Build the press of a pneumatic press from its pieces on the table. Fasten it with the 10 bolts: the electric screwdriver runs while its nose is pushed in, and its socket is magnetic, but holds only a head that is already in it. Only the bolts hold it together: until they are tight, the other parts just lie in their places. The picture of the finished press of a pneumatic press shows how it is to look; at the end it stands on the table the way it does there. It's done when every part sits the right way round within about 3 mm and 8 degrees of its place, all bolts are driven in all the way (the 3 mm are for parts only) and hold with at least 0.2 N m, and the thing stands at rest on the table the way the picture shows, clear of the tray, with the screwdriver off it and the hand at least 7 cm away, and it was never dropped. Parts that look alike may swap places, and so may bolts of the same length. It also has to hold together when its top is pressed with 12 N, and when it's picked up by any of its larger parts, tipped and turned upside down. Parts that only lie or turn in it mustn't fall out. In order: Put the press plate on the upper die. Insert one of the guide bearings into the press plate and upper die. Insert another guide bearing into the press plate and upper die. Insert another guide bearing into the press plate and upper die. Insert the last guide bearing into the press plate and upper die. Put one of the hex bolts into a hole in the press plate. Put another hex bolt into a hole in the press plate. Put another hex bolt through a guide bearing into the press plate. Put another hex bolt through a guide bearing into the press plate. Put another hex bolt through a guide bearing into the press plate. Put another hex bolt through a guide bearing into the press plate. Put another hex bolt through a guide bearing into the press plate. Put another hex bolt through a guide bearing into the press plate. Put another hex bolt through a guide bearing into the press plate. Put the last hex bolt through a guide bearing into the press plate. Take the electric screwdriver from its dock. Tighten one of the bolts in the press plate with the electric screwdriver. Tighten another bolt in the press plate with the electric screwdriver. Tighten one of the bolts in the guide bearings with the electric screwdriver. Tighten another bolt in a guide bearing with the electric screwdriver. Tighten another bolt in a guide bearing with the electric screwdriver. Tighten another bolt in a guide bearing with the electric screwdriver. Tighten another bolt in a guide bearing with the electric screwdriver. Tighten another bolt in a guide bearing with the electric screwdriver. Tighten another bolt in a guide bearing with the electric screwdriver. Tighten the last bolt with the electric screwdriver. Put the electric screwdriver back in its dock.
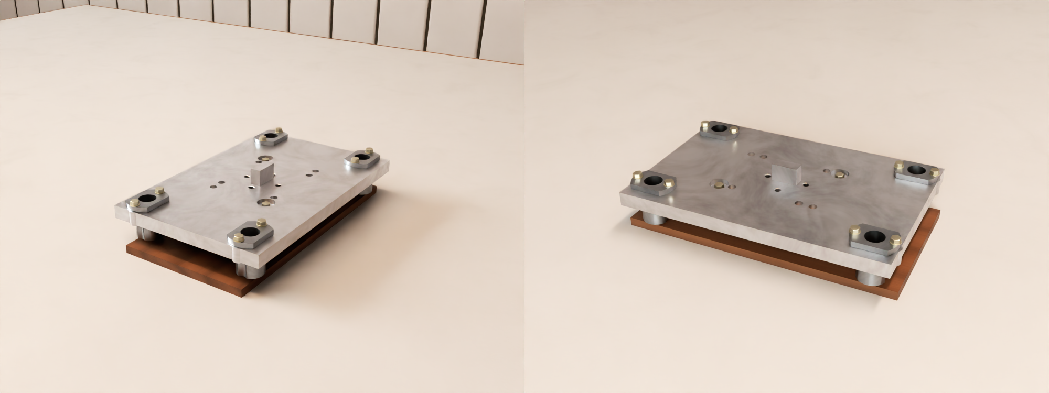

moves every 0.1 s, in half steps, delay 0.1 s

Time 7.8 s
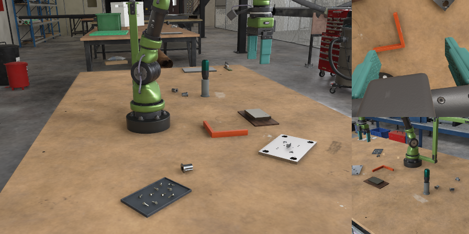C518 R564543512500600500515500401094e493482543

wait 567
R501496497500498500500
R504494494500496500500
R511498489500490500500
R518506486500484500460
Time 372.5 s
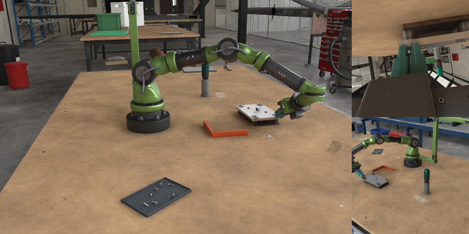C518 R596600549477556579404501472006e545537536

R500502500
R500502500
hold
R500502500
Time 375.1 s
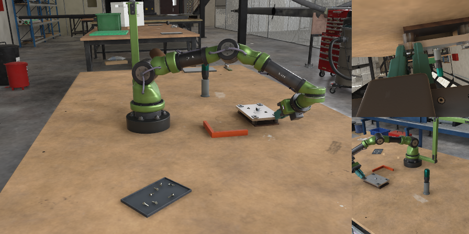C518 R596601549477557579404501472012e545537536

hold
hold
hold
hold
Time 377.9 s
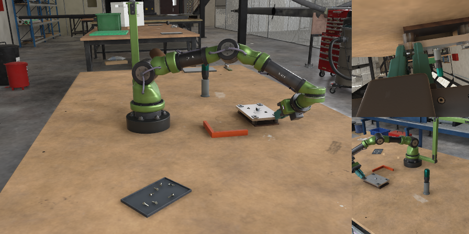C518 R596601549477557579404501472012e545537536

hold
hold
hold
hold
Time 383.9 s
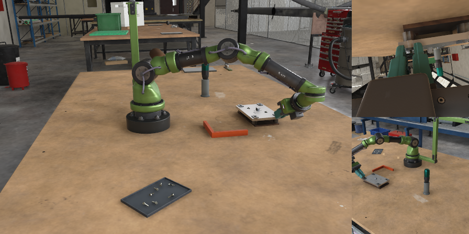C518 R596600549478557579404501472012e545537536

R480474476491508506500
R463482461485514510500
R448484445481520512500
R439486434477524513500e481446523
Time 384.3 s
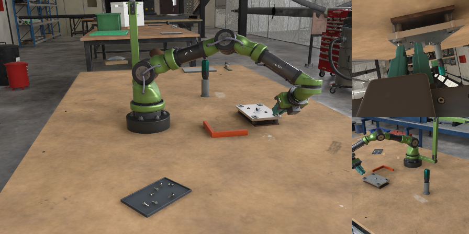C518 R591595544480561577402495479012e542528538

R435490429476526516500
R435494429476528516500
R437496426475530514500
R437496426477532513500
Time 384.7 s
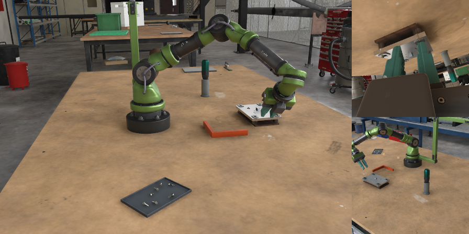C518 R579593530487571570401484498022e538517542

R434496425479532513500
R431498424478532511500
R433498423480534510500e494490502
R435498427481536507500
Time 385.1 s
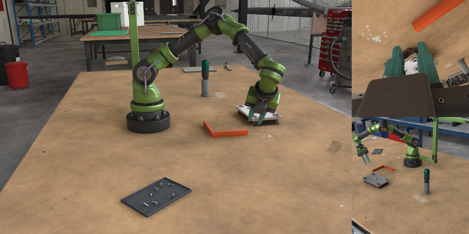C518 R563592512497582557407477528022e535512543

R432500426481536507500
R429500425481536507500
R431502422483538505500
R431504422484538504500
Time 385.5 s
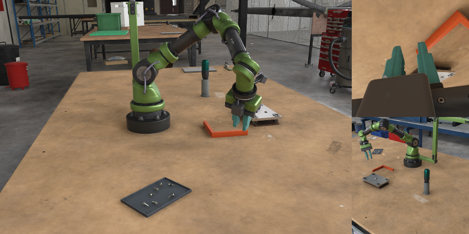C518 R550592497506588546418478553022e533511541

R429506423486538501500
R428508425487538501500e495510461
R433508428487538499500
R435510427488540498500
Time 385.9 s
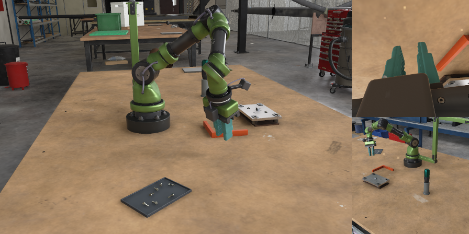C518 R534593480516593533438484576022e532512532

R435510427490540495500
R433510428491538495500
R433510428491538495500
R435512427493540492500e472516440
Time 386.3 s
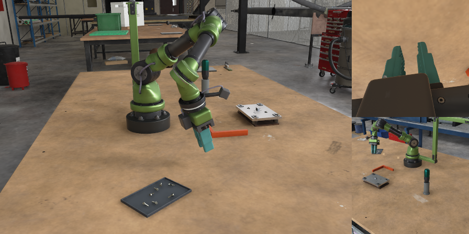C518 R518595462528594517466493594022e528513520

R438512430493538492500
R443514437494534491500
R450516444494528491500
R456518455497524493500
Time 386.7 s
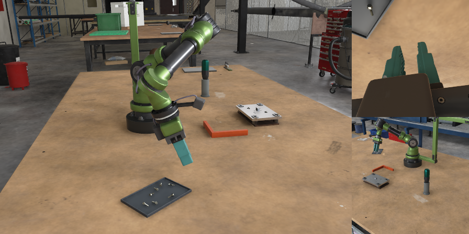C518 R504598447537593504494498600022e520517507

R466518464498518494500
R476518473499514496500
R488516481499510496500
R494516490
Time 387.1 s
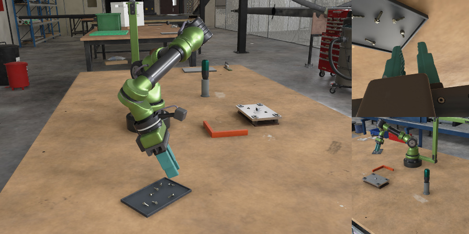C518 R497602438541591497508500600022e514520499

R496514495499502498500
R499512498
hold
R500502500
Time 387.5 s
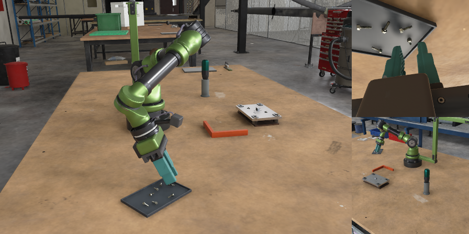C518 R496605437543590496511500599022e513522497

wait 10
R500500500500500500494
R500502500
R500504500500502500500
R500506500500504500500
R501506502500504500496
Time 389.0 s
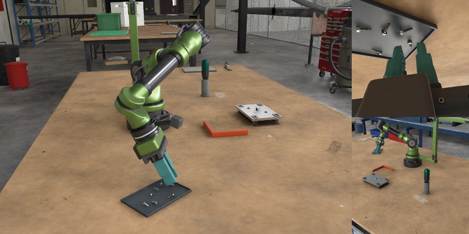C518 R496606437543590495511500599016e514522497

R499506503
R500506500
R499506498
R499506498
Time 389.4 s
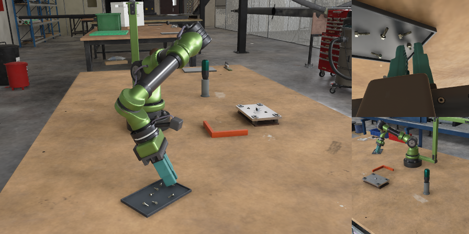C518 R496607437542590495513500599012e514522497

R500504500
R501502502
hold
hold
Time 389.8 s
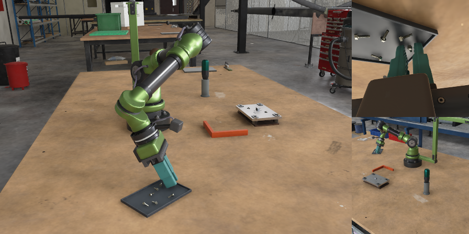C518 R496608437542590495513500599012e514523496

R500500500498500501496
hold
hold
hold
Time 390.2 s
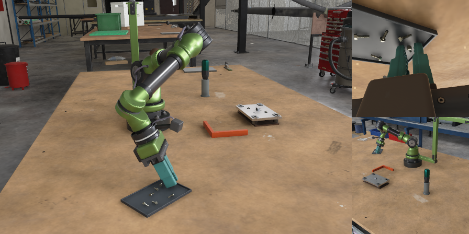C518 R496608437542590494513501599012e514523497

R500500500502500499497
hold
hold
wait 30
R500496500
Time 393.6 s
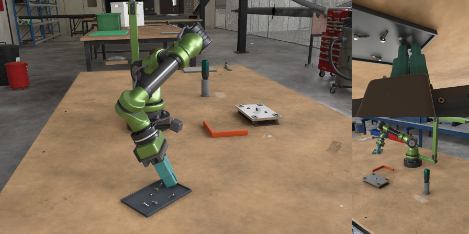C518 R496608437542590494513500599006e514523496

R500490500
R501480504501500502500
R506472509503502503500
R517470521510506503500
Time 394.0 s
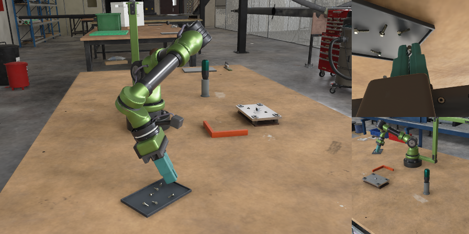C518 R496606437542591495513500599006e514521497

R532470537515510505500
R540470553521514509500e532476548
R545472566526516511500
R548478572529518512500
